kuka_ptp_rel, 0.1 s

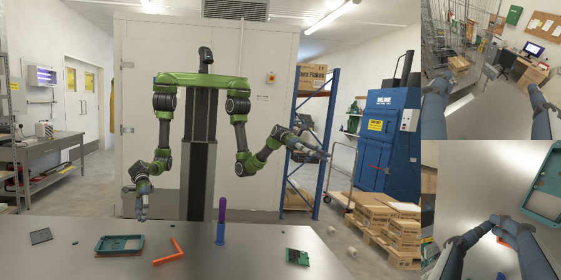R joints 10 -5 110 49 -47 121, 592 -217 944, 54 13 -83, -70 -47 -53, 0, tips 0 -6 144, 12 6 146, -12 8 146. L joints 25 15 126 30 -61 91, 637 464 1251, 75 60 -29, 66 -73 19, 126, tips 0 75 146, 12 -74 147, -12 -74 147. Torso joints 673. Base. Camera 1473 0 1433, -98 5 -17, 4 100 6

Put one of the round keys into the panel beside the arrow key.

R: PTP_REL {A1 2.09, A2 0.48, A3 -2.43, A4 0.83, A5 -0.14, A6 -0.54}
R: GRIP(0.4)
